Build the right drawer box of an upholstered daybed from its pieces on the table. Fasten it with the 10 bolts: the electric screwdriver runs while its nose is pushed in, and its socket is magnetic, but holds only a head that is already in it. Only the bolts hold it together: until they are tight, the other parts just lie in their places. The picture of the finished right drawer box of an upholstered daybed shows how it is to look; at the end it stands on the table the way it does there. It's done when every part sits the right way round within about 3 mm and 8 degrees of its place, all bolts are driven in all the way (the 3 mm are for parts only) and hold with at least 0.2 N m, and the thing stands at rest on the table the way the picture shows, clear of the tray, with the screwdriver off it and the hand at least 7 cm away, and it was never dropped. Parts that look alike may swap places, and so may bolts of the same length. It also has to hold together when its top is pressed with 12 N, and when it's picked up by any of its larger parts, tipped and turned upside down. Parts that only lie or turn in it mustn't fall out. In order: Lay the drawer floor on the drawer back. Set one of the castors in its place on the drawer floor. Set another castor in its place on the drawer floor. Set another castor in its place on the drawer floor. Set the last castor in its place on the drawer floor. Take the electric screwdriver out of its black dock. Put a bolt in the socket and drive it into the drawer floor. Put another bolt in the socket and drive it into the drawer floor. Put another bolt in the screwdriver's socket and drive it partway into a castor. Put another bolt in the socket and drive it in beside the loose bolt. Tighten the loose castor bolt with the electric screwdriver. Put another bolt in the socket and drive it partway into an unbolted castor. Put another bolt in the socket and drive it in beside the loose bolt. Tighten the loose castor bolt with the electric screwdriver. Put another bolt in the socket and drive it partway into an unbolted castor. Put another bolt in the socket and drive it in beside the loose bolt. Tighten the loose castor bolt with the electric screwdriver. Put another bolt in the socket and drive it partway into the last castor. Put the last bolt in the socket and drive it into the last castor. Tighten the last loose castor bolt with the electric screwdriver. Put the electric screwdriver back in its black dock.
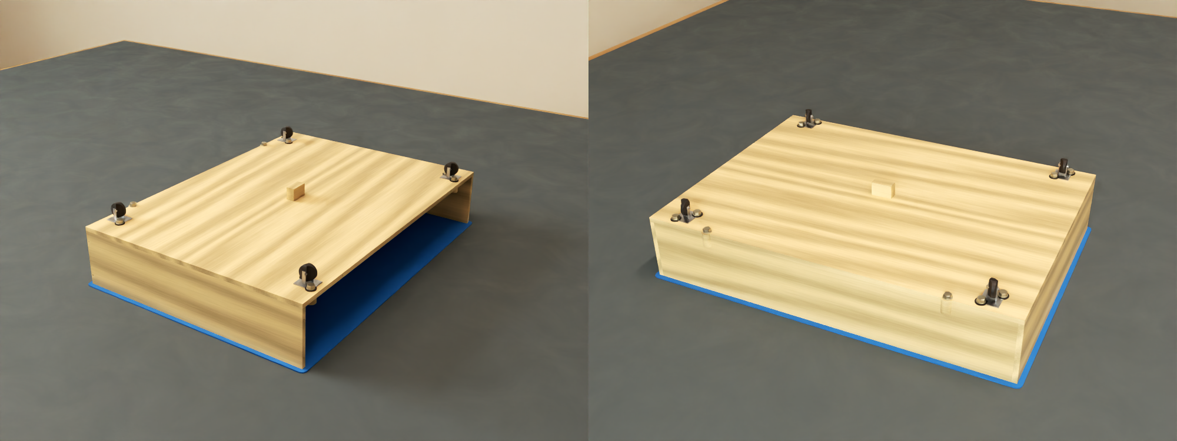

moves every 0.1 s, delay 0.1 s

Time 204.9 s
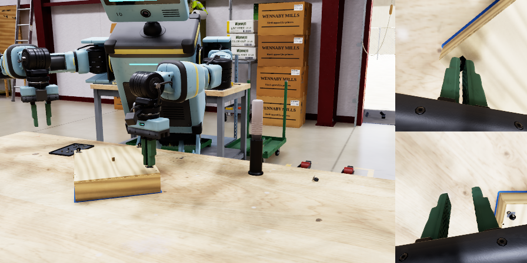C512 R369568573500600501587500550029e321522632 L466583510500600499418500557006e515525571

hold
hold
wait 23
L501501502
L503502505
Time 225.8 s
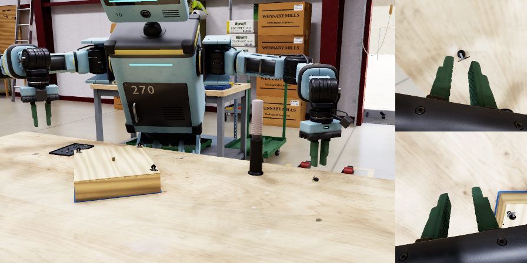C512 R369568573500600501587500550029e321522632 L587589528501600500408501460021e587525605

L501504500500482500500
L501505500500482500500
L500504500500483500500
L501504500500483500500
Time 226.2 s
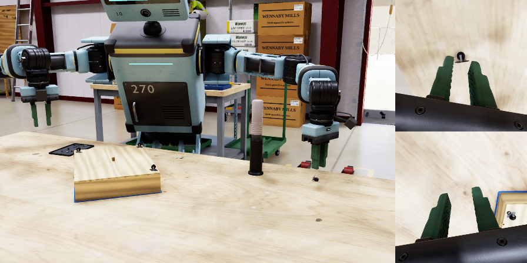C512 R369568573500600501587500550029e321522632 L587591528501600500422501437021e587525605

L501504500500482500500
L501503500500482500500
L501503500500484500500
L501503500500487500500
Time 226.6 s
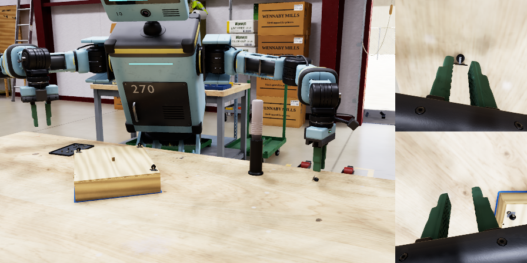C512 R369568573500600501587500550029e321522632 L588593528501600501442501418021e587526604

L501502500500490500500
hold
L500500500500499500500
hold
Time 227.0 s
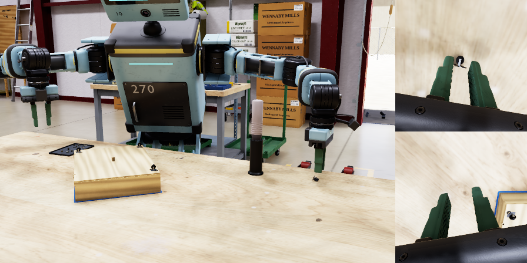C512 R369568573500600501587500550029e321522632 L588594528501600501452501412021e587527604

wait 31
L500503500
L500508500
L500513500e500501499
Re500501500 L500516500
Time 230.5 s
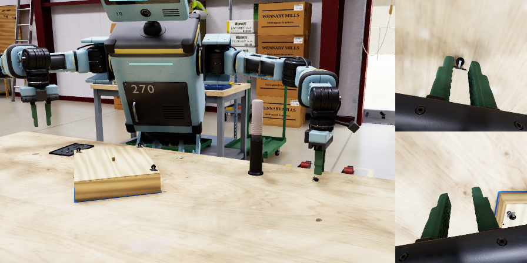C512 R369568573500600501587500550029e321522632 L588596528501600501452501412021e586527604

L500514500
L499511500499500500500
L500509501
hold
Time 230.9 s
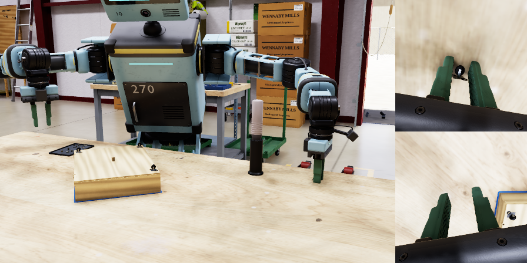C512 R369568573500600501587500550029e321522632 L588602528501600500452501412021e586528603

hold
L500501499500500500497
hold
L500501500500500500497
hold
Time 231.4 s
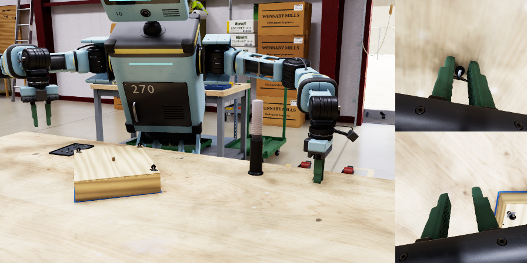C512 R369568573500600501587500550029e321522632 L588602528501600500452501412018e586528603

L500501500500500500497
hold
L500501500500500500497
hold
hold
